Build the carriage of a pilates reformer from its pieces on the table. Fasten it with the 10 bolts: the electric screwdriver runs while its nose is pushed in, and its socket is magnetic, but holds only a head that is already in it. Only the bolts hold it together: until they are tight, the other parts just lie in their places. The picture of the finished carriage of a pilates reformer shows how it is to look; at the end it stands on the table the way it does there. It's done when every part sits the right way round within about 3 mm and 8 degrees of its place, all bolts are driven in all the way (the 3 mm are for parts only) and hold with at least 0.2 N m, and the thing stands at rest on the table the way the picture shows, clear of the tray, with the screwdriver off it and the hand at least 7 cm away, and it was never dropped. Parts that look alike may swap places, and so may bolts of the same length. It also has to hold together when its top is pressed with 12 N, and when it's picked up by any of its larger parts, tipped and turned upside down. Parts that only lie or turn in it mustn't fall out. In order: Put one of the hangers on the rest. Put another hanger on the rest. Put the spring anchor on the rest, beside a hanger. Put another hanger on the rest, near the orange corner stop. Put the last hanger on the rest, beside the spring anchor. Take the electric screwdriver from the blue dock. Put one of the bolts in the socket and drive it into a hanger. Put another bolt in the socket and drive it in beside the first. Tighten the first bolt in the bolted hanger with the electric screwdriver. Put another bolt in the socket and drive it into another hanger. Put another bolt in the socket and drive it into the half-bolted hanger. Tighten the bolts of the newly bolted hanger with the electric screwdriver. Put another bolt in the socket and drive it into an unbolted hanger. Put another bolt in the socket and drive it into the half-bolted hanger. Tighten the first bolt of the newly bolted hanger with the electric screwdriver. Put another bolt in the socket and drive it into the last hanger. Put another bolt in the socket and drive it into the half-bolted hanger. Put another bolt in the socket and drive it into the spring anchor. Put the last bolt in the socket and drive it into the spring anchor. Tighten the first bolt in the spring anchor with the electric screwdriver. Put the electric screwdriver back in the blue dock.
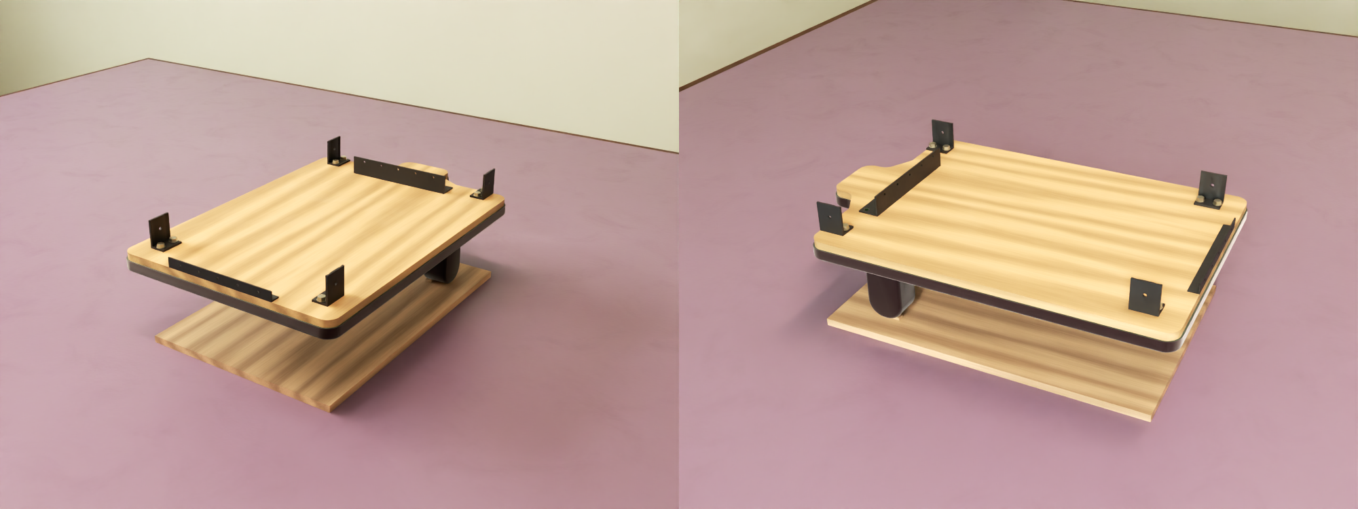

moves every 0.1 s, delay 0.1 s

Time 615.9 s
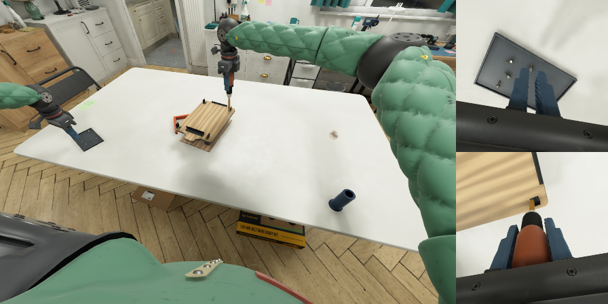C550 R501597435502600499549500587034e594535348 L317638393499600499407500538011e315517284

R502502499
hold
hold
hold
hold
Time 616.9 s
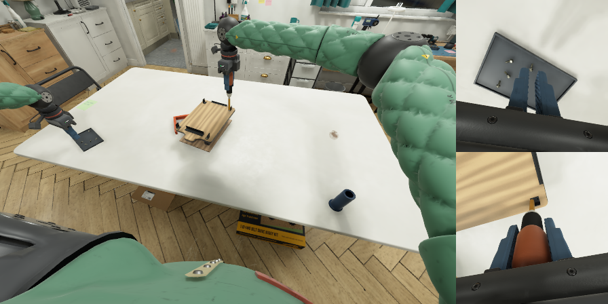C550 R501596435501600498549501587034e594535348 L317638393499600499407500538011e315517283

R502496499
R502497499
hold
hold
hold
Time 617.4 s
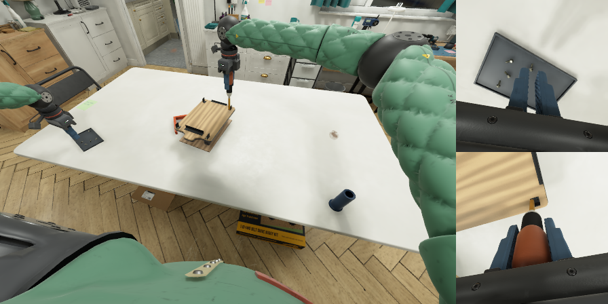C550 R501596435501600498549501587034e594535348 L317638393499600499407500538011e315517283

hold
hold
hold
hold
hold
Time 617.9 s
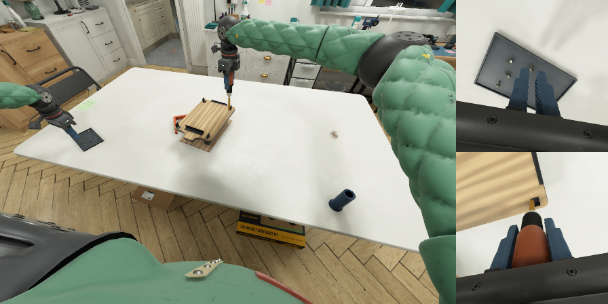C550 R501596435501600498549501587034e594535348 L317638393499600499407500538011e315517283

hold
hold
hold
hold
hold
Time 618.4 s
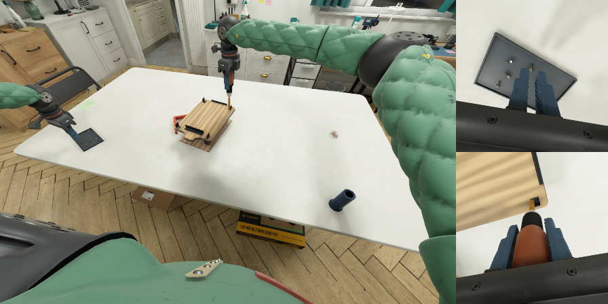C550 R501596435501600498549501587034e594535348 L317638393499600499407500538011e315517283

hold
hold
hold
hold
R501497499
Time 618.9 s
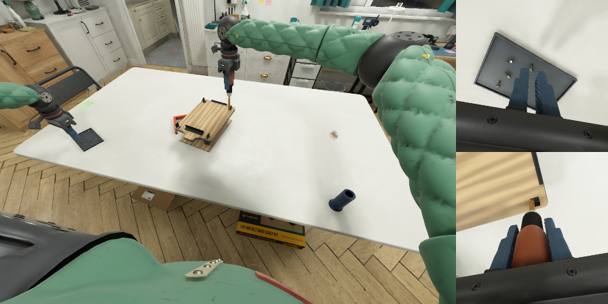C550 R501596435501600498549501587034e594535348 L317638393499600499407500538011e315517283

R501496499
hold
hold
hold
hold
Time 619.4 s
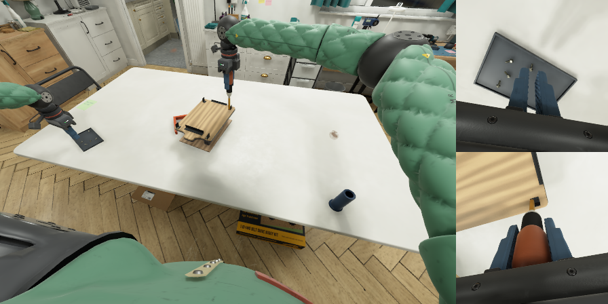C550 R501596435502600498549501587034e594535348 L317638393499600499407500538011e315517283

hold
hold
hold
hold
hold
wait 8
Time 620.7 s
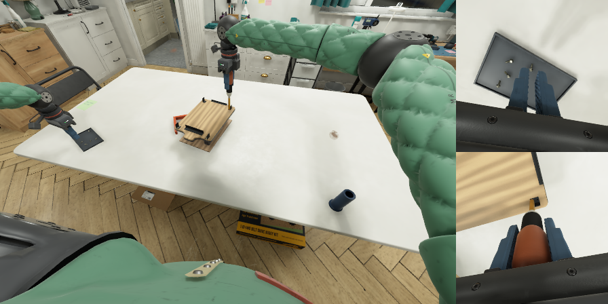C550 R501596434501600498549501587034e594535348 L317638393499600499407500538011e315517283

L501501499
R500497499 L501506499
R500496499501499500500 L501511500
R500496499501498500500 L502512501
R501495499 L502511500
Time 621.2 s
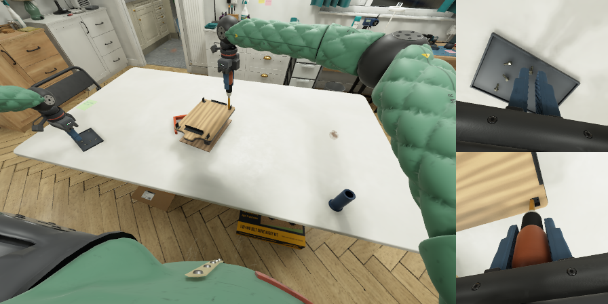C550 R501595435501600499548501588034e594535348 L317642394500600499407500538011e315520284

R501495498 L501507499
R501494498 L501505499
R500494498 L501504499
R500494499 L501503499
R500496499
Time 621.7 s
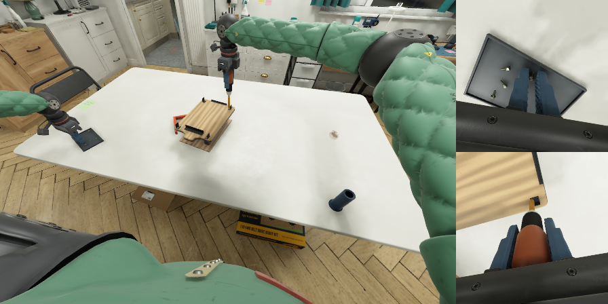C550 R501594434502600499548500588034e594534348 L318647394500600499408500538011e314524285

hold
L501498498500500501489
hold
hold
hold
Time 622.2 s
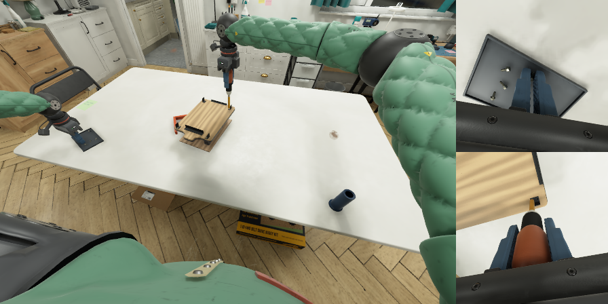C550 R501594435502600499548500588034e594534348 L318647394499600499407499538006e314524285

hold
hold
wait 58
L501497500
L501496501
L502496503
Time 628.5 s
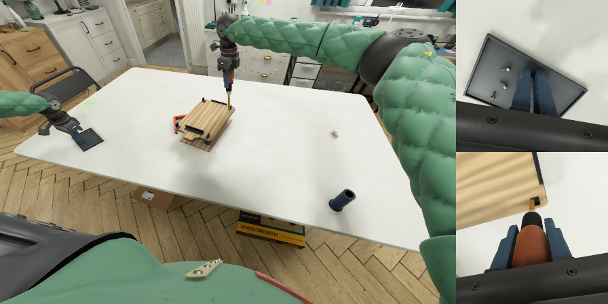C550 R501594435502600499548500588034e594534348 L318647394499600499407499538006e314524285

L502497506
L502498506
L501499503501500500514
L502499500501500500505
hold
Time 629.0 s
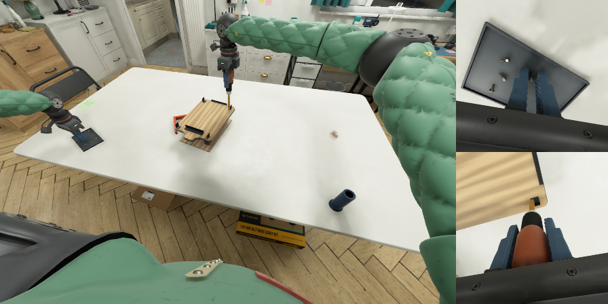C550 R501594435502600499548500588034e594534348 L318647397499600500407499538020e314528286

L500498495
L497498491
L497498491
hold
hold
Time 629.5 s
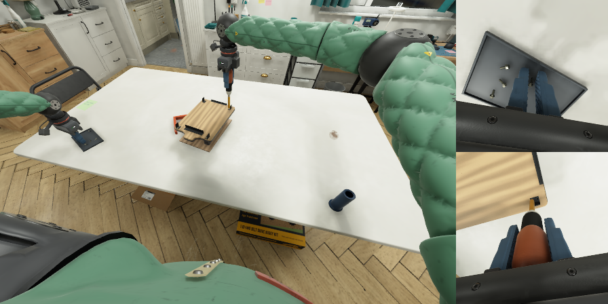C550 R501594435502600499548500588034e594534348 L317647394499600500407499538011e314525285

L500497499500500500489
hold
hold
L501498499
hold
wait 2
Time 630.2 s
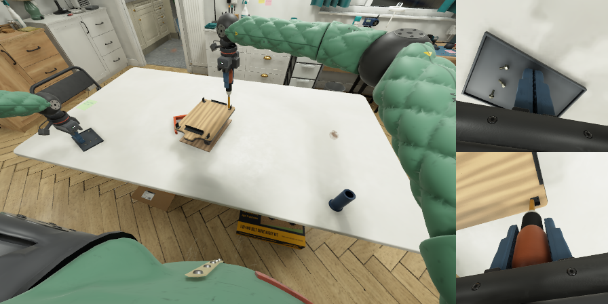C550 R501594435502600499548500588034e594534348 L317647394499600500407499538002e314525285

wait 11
L501496498
L502492498
L506487499500502499500
L512483499500503498500
L522481499501505496500
L533480499501508494500
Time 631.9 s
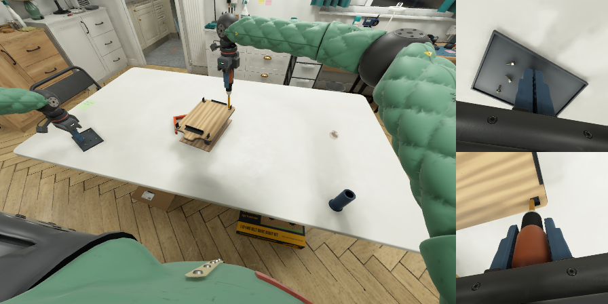C550 R501594435502600499548500588034e594534348 L320643394500600500408501540002e314522284

L543481499502510493500
L550483498502511492500
L554484498503512491500
L555486499503512490500
L555486499503512490500
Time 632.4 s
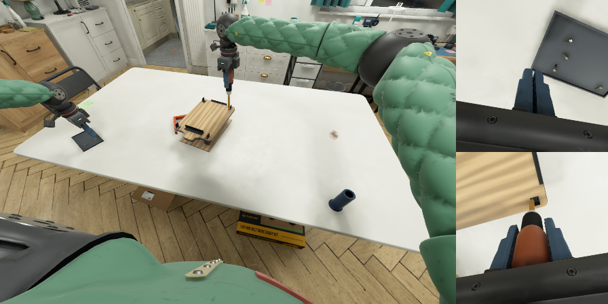C550 R501594435502600499548500588034e594534348 L340635394511599501416509554002e314519282

L554485499504513490500
L554483500505513491500
L554484501505512491500
R501495498 L555486501505512491500
R501492499 L554487500505511490500
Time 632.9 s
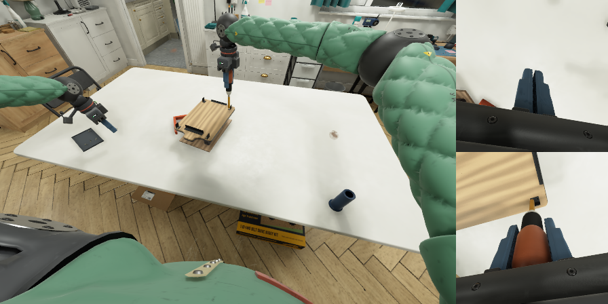C550 R501594435502600499548500588034e593534348 L371628394530595503435518574002e313525282

R500485497 L554487499506511490500
R498479493500500502500 L554485499506511491500
R494475487500500505500 L554484499507511491500
R491474480499500508500 L553485499507511491500
R484474471499500511500 L553485500507511491500
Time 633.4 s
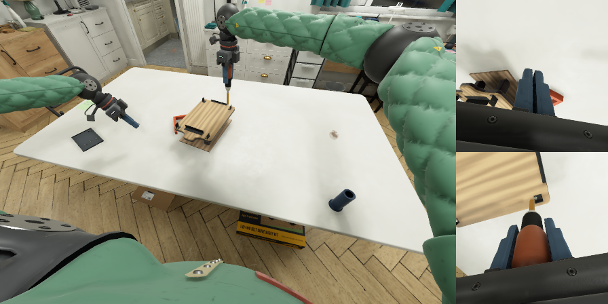C550 R499587432498600499548502588034e596531347 L400621394546588505455519587002e312537286

R478476464499501514500 L550486501507510492500
R474477460498501516500 L547485501508509492500
R473477458498500517500 L546485499508509492500
R475478459498500516500 L542485499507508493500e510549517
R477478461498500515500e511514497 L539487498506507494500
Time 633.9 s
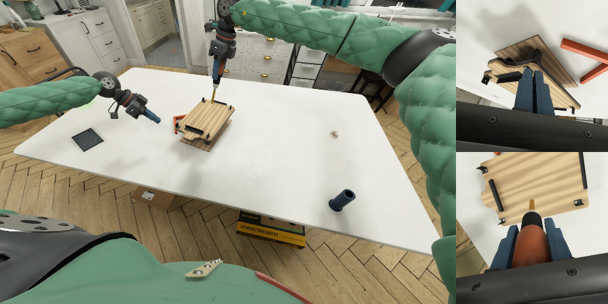C550 R489575416476597497547514587034e606533344 L424615395559581506473512596002e314557293

R478483466498500514500 L535488499506506494500
R480487471498500512500 L533488499506505494500
R483495478499500509500 L529491498505505495500
R485504485499500506500 L524492498505504496500
R487510491 L519494498504503497500
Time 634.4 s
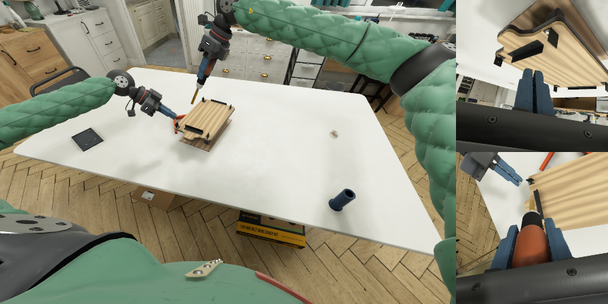C550 R476567398453588495542527587034e612539342 L444608395569572507487503599002e319574300

R489513494500500502500 L513496498502502498500
R491512497 L508497498501501499500
R494509498 L504497498
R498504498
hold
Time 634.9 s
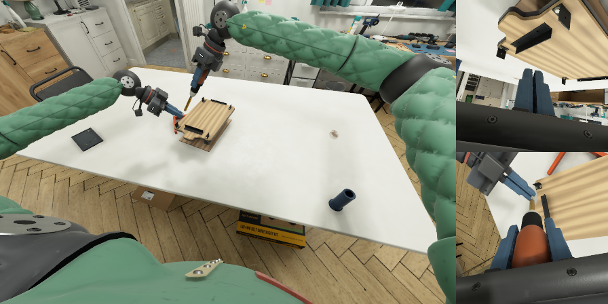C550 R470574396450586495541529586034e610544343 L450607395571570507490499600002e321579302

R501498499
hold
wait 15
R500498499
R497499500
R495501500
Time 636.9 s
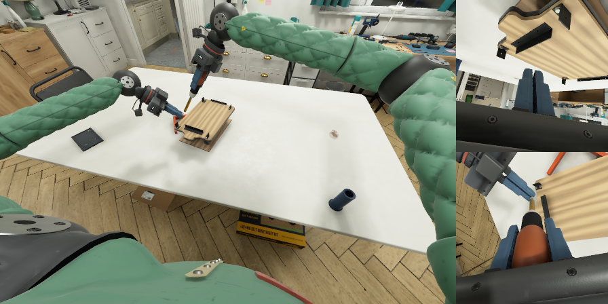C550 R470575396450586495541529586034e610544343 L450607395571570507490500600002e321579302

R496502500
R498501498 L500498499
R499500497
R499500498
R499499499
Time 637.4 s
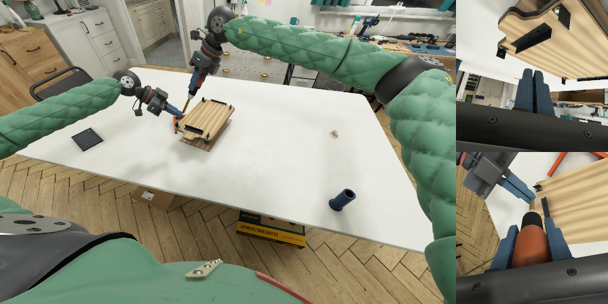C550 R467577396450586495541529586034e608545344 L450607395571570507490500600002e321579302

R499498498
R500498497
R501499497
R503499498
R502499499
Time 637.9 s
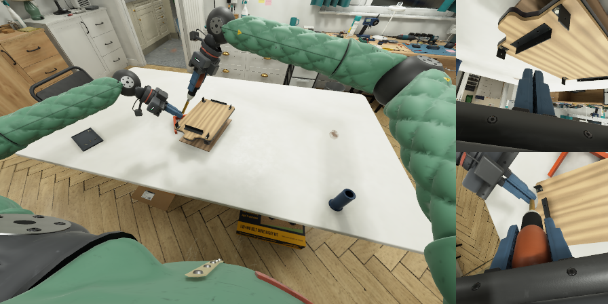C550 R467577396450586495541529586034e608545344 L450607395571570507490500600002e321579302

hold
R499498500
R499498499
R499499498
R498503497
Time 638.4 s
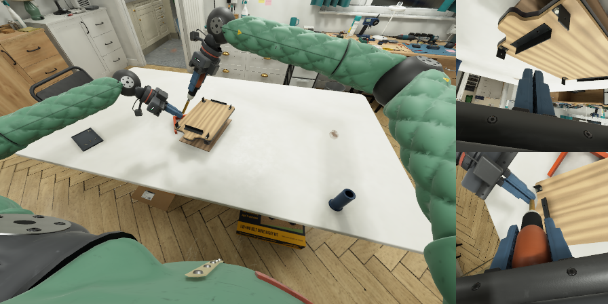C550 R467577396450586495541529586034e608545344 L450607395571570507490500600002e321579302

R497504497
R498503498
hold
hold
R500499498
